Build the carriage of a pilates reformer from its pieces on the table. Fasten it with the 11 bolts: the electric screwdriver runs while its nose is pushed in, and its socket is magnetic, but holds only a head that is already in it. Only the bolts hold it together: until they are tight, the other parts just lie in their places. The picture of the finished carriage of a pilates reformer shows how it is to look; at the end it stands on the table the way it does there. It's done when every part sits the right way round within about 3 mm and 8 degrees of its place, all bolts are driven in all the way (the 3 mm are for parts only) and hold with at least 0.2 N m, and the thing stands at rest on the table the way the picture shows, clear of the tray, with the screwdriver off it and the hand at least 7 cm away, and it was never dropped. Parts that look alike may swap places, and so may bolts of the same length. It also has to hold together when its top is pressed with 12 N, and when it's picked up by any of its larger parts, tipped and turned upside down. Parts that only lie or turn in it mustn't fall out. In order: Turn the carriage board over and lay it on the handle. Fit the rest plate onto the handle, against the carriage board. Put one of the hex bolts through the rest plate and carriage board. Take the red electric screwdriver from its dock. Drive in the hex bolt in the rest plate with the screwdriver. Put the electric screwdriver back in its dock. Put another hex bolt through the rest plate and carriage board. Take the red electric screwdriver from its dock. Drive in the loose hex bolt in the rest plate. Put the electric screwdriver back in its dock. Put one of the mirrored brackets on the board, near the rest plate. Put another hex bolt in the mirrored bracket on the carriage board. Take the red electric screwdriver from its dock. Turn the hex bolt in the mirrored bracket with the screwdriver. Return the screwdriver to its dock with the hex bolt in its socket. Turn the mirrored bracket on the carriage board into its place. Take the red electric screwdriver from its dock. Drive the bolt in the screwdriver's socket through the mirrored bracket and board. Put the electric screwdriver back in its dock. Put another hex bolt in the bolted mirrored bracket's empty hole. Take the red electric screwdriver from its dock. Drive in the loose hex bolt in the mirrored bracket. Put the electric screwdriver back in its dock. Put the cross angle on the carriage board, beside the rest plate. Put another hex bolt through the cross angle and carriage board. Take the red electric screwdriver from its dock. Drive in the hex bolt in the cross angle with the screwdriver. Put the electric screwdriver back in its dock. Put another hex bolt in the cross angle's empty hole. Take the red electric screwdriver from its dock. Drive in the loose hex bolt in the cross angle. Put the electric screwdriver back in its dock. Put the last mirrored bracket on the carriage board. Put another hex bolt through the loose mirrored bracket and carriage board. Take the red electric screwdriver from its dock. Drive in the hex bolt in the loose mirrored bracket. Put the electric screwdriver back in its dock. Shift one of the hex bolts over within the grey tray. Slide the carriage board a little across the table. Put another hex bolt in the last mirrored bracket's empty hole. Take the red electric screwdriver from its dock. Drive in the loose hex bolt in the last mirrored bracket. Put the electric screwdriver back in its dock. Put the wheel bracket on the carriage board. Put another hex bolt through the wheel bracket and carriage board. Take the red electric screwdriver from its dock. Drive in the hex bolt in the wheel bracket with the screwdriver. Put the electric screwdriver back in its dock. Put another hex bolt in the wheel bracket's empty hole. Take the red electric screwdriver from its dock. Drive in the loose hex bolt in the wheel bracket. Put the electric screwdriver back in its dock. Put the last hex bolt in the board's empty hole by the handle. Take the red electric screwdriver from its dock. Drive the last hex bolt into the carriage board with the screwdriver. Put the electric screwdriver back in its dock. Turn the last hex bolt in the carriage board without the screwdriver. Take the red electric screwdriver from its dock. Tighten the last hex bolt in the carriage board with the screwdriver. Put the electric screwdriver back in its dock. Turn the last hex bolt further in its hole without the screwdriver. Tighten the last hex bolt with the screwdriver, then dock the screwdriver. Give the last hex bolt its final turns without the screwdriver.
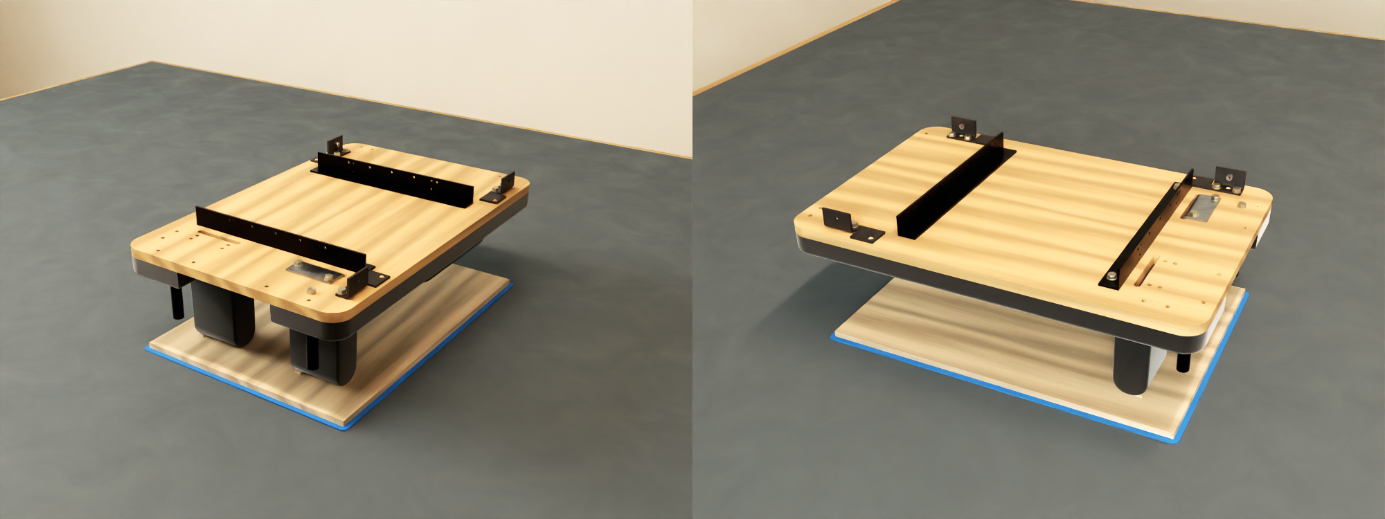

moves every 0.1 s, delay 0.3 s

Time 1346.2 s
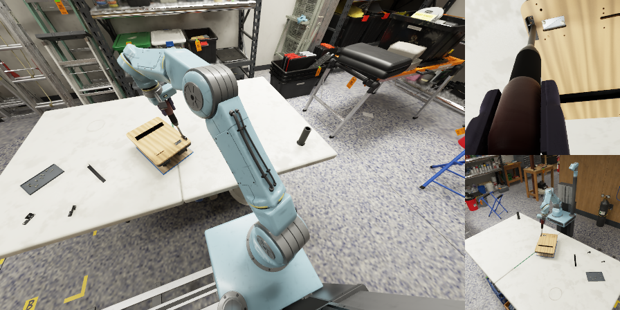C552 R433599385511599506432512427034e490544330

hold
hold
hold
hold
hold
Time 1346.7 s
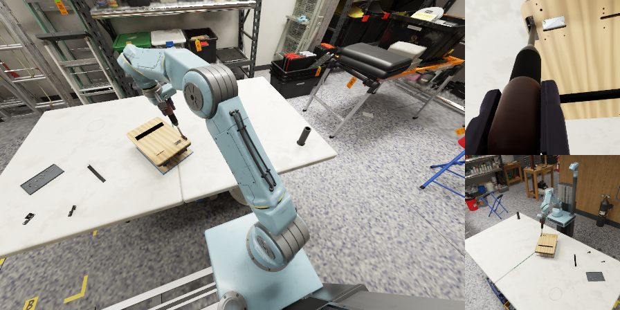C552 R433599385511599506432512427034e490544330

hold
hold
hold
hold
hold
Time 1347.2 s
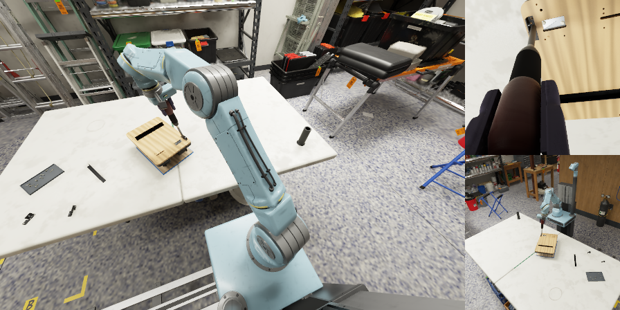C552 R433599385511599505432512427034e490544330

hold
hold
hold
hold
hold
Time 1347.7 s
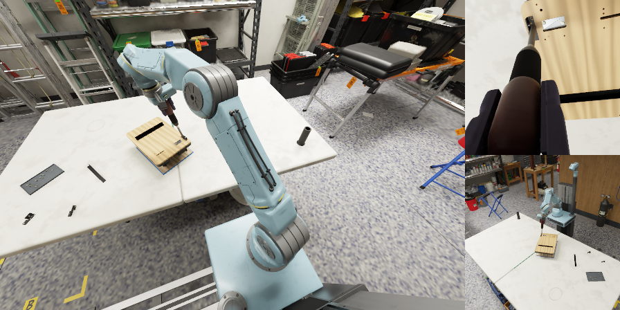C552 R433599385511599506432512427034e490544330

hold
hold
hold
hold
hold
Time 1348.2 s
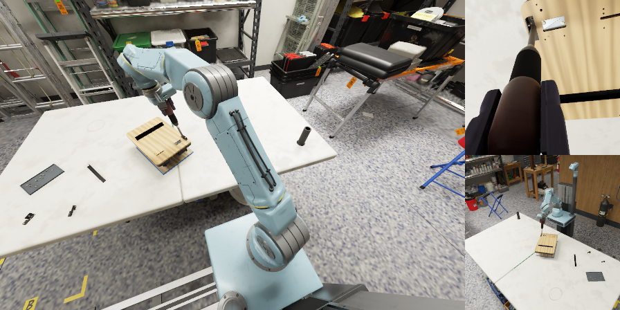C552 R433599385511599506432512427034e490544330

hold
hold
hold
hold
hold
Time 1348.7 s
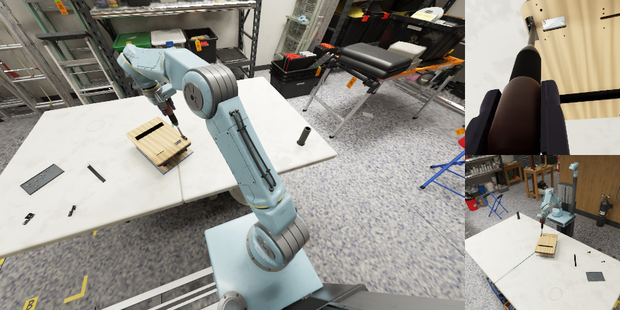C552 R433599385511599505432512427034e490544330

hold
hold
hold
hold
R499501500500498501500
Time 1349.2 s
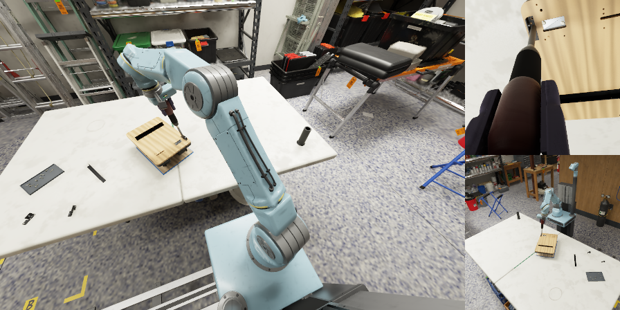C552 R433599385511599505432512427034e490544330

R500501499500496501500
R500501499500495501500
R500501499500494501500
R500501498500494500500
R500501498500494501500
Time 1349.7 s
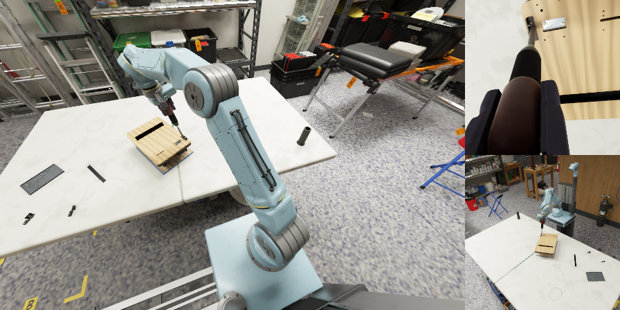C552 R433599384511599506435512425034e490543330

R501501498500494501500
R501501499499494501500
R501501499499494501500
R500501498500494500500
R500501498500494500500
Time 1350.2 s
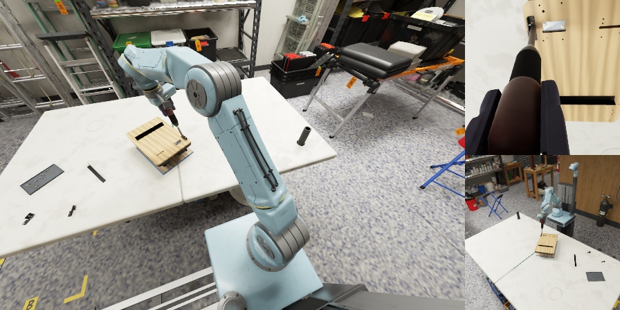C552 R434599384510599507444512418034e492542329

R501501499499494501500
R501501499500495501500
R500501499500498501500
hold
hold
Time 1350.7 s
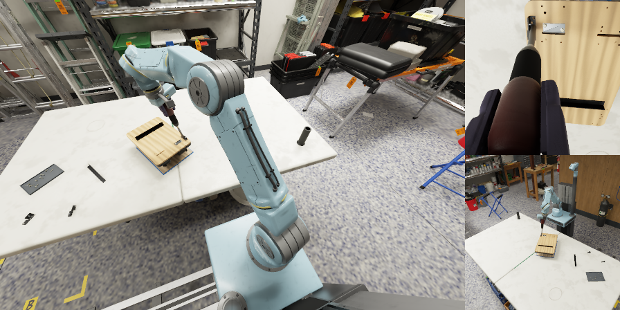C552 R435599383510599508453512413034e493541329

hold
hold
hold
hold
hold
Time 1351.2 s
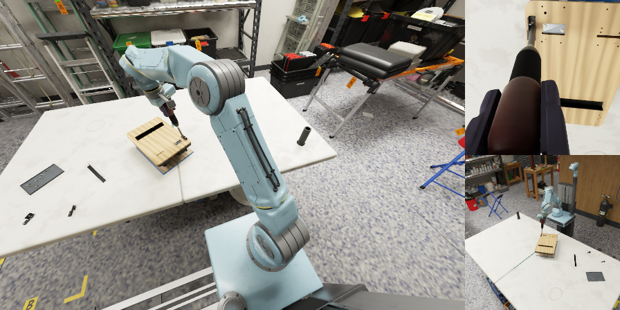C552 R435599383510599508453512412034e493541329

hold
hold
hold
hold
hold
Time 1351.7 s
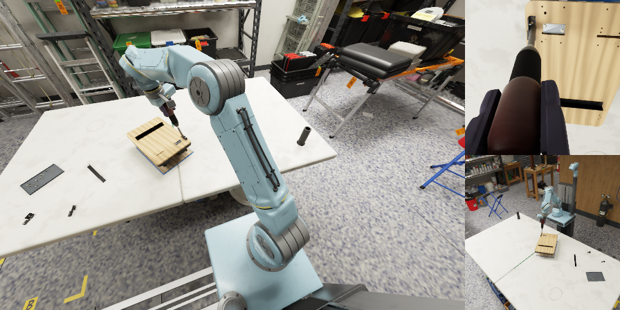C552 R435599383510599508453512412034e493541329

hold
hold
hold
hold
hold
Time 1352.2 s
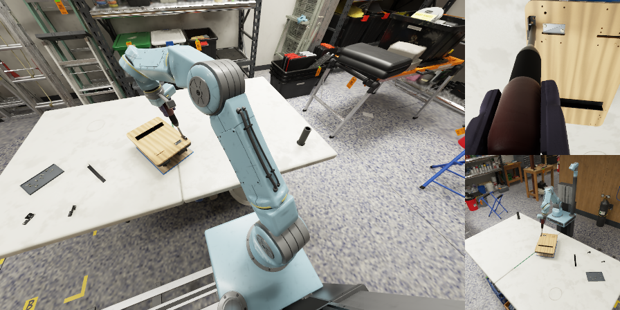C552 R435599383510599508453512412034e493541329

hold
hold
hold
hold
hold
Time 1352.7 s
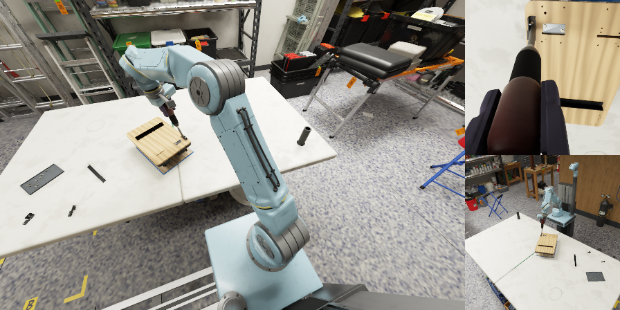C552 R435599383510599508453512412034e493541329

hold
hold
R500501500499499501500
R500501500499496501500
R500501499500495501500
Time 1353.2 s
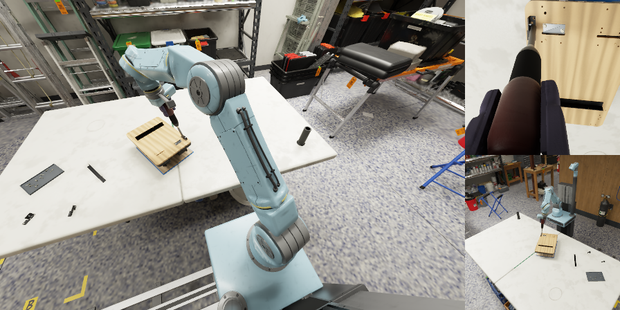C552 R435599383510599508453512412034e493541329

R501501499500494501500
R501501499500494501500
R500501499500494501500
R500501499500494501500
R501501499500494501500
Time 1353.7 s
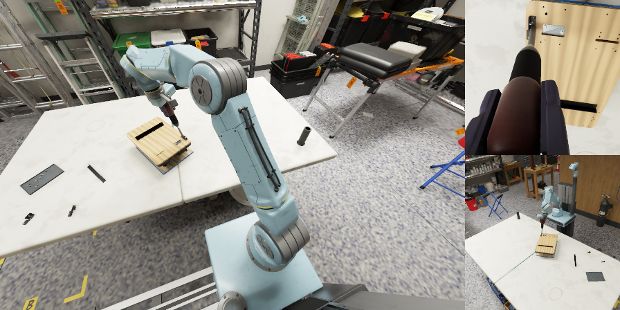C552 R436599383509599509460512409034e494540328

R501500499499494501500
R501501499500494501500
R501501499500494501500
R502500499499494501500
R501500499500495501500
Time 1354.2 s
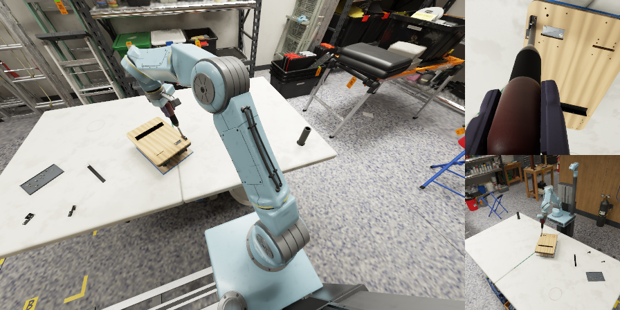C552 R436599382508599510470512405034e496539328

R500501499500497501500
hold
hold
hold
hold
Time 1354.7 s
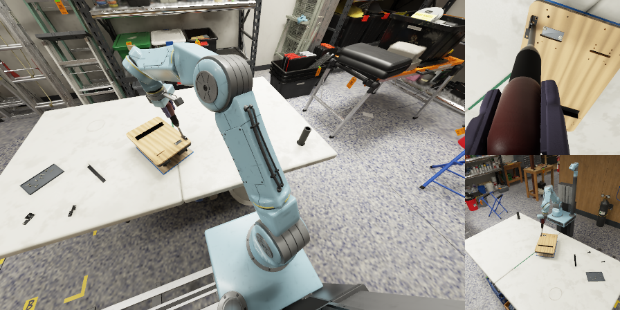C552 R437600382508599510478512403034e497538328

hold
hold
hold
hold
hold
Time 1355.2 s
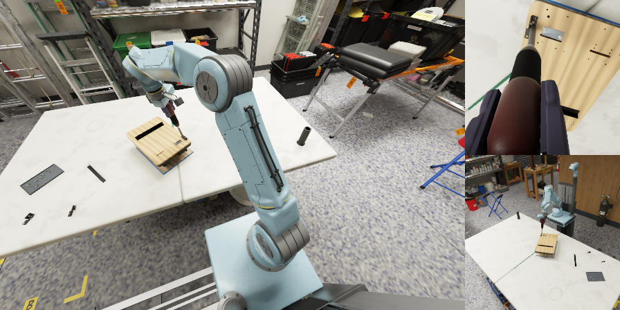C552 R437600382508599510478512403034e497538328

hold
hold
hold
hold
hold
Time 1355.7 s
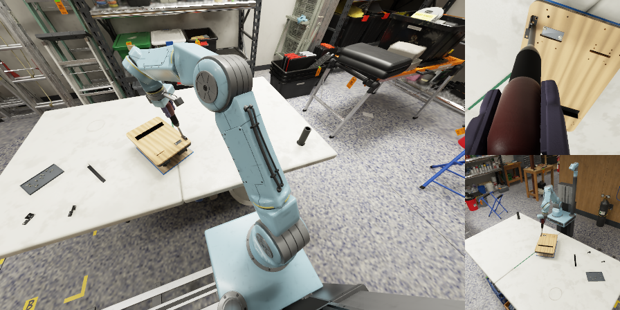C552 R437600382507599510478512403034e497538328

hold
hold
hold
hold
hold
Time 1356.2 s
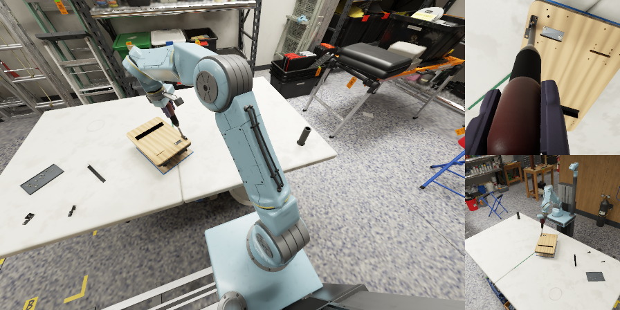C552 R437600382507599510478512403034e497538328

hold
hold
hold
hold
R500500500500499501500
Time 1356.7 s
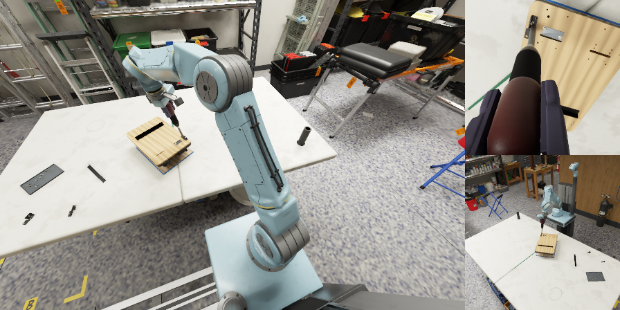C552 R437599382507599510478511403034e497538328

R501499500500496501500
R501499499500494501500e506500503
R501499499500494501500
R501500499500494501500
R501500498500494501500
